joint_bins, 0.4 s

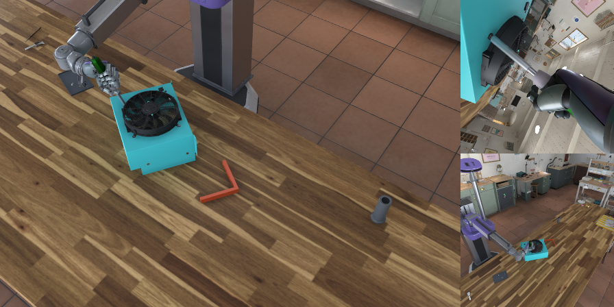R joints -5 81 249 -89 88 1, 788 286 261, 56 83 -9, -81 56 14, 0, tips 35 64 102, 19 32 75, 6 29 74, -8 27 69, -18 29 64. Torso joints 650. Base. Camera 1492 1259 1344, -51 -37 -77, -59 81 0

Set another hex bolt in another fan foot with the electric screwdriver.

127 128 130 128 127 128 0 128 128 128 128 128 128 128 128 128 128 128 128 128 128 128 128 128 128 128
